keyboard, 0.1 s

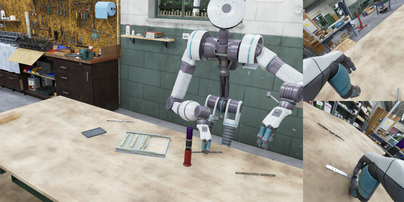R 356 846 1487, 0 100 -7, -8 -7 -99, 7, tips 24 38 133, 27 78 136, 8 54 93. L 550 575 1119, 1 100 3, 72 -3 69, 57, tips 22 -19 153, 33 -96 155, 9 -96 155. Base. Camera 1608, 1 33 94, 100 -3 0

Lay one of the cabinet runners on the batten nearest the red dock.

R> x7 thumb 0 1 0 index 0 -1 0
